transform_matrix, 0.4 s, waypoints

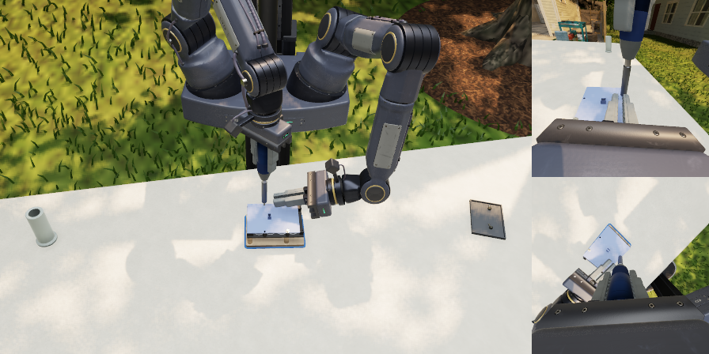R 428 15 189, -1 0 -100, -60 -80 0, 32. L 435 51 76, -1 -96 -28, -100 1 0, 7. Base. Camera 1233 56 920, -72 -3 -69, -5 100 0
right matrix: 0.798 -0.603 -0.005 0.428 -0.603 -0.798 0.001 0.015 -0.005 0.002 -1.000 0.189; gripper: 0.032
left matrix: -0.007 -1.000 -0.007 0.435 -0.281 0.009 -0.960 0.051 0.960 -0.004 -0.281 0.076; gripper: 0.007
base: 0.000 0.000 0.000

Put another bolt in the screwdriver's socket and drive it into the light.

right matrix: 0.798 -0.603 -0.005 0.428 -0.603 -0.798 0.002 0.012 -0.005 0.002 -1.000 0.188; gripper: 0.000
left matrix: -0.007 -1.000 -0.007 0.435 -0.281 0.009 -0.960 0.051 0.960 -0.004 -0.281 0.077; gripper: 0.009
